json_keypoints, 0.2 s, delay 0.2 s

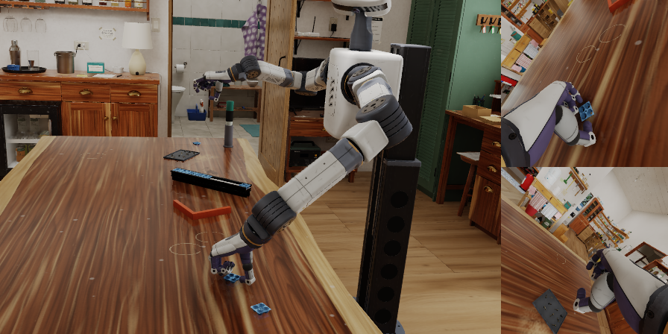R 561 -380 270, 46 -14 -88, 89 3 46, 26, tips 16 19 106, 17 76 107, 6 44 74, -10 40 66, -21 39 60. L 443 605 1, 0 0 -100, -83 56 0, 27, tips 16 -18 106, 16 -76 107, 6 -44 74, -10 -41 66, -21 -39 59. Base. Camera 475 1655 574, -6 -96 -28, -100 4 5
{"right": {"points": [505.6, -363.3, 374.9, 540.0, -381.2, 259.1, 581.1, -379.6, 280.2], "thumb": [16.3, 18.5, 106.4], "index": [16.7, 75.8, 107.5], "middle": [6.4, 43.7, 73.8], "ring": [-9.9, 40.1, 65.8], "little": [-21.1, 39.0, 59.8]}, "left": {"points": [443.2, 605.6, 121.5, 423.9, 618.3, 1.5, 462.6, 592.4, 1.5], "thumb": [16.2, -18.0, 106.2], "index": [16.2, -75.6, 107.4], "middle": [6.0, -43.6, 73.9], "ring": [-9.6, -40.7, 65.6], "little": [-20.8, -39.2, 59.2]}, "base": [0.0, 0.0, 0.000]}

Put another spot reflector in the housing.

{"right": {"points": [505.5, -363.4, 374.9, 539.9, -381.2, 259.0, 581.1, -379.6, 280.3], "thumb": [16.4, 19.1, 106.4], "middle": [6.4, 43.9, 73.2], "ring": [-9.9, 41.0, 65.8], "little": [-21.0, 39.0, 59.8]}, "left": {"points": [443.5, 605.1, 114.1, 424.2, 618.0, -5.9, 463.1, 592.0, -5.9], "thumb": [16.0, -18.5, 106.2], "index": [16.1, -75.6, 107.8], "middle": [6.0, -43.6, 74.0], "ring": [-9.6, -40.3, 65.3], "little": [-20.7, -39.5, 58.8]}}
